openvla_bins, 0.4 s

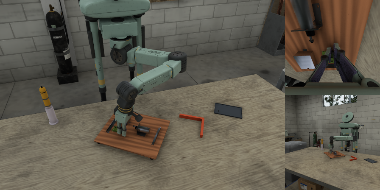R -96 175 1021, -13 77 62, -41 53 -74, 6. Base. Camera 779, -1 -81 -58

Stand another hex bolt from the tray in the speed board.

128 128 128 128 128 128 45 128 128 128
